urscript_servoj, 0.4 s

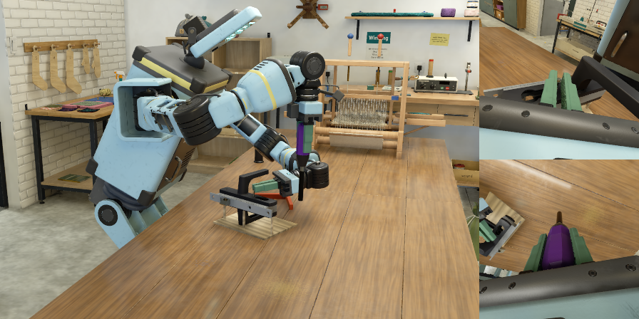R joints 118 51 -67 88 -89 115 7, 531 -350 326, 0 0 -100, 50 -87 0, 34. L joints 80 -5 -67 54 -51 95 -93, 363 -143 139, -84 -53 -12, -53 85 1, 8. Torso joints 412. Base. Camera 716 -1731 637, -24 94 -24, 97 25 1
servoj([2.0651, 0.8959, -1.1665, 1.5379, -1.5608, 2.0076, 0.1264]) # right
rq_move(177) # right
servoj([1.3938, -0.0817, -1.1671, 0.9503, -0.8868, 1.6506, -1.6212]) # left
rq_move(236) # left
set_torso([0.412])
set_base([0.000, 0.000, 0.0000])

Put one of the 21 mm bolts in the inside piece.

servoj([2.0668, 0.8952, -1.1659, 1.5372, -1.5600, 2.0098, 0.1268]) # right
rq_move(255) # right
servoj([1.3878, -0.0879, -1.1717, 0.9294, -0.8935, 1.6553, -1.6406]) # left
rq_move(254) # left
